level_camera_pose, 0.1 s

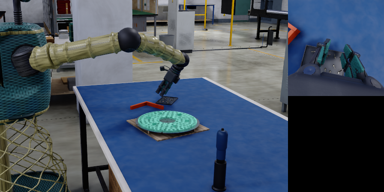R 110 593 2189, -47 86 21, 41 0 91, 42. Base. Camera 646, 0 27 96, 100 0 0
R528648797453586521541500591042 B500500500

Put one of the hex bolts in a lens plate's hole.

R529647797453580538562499579042
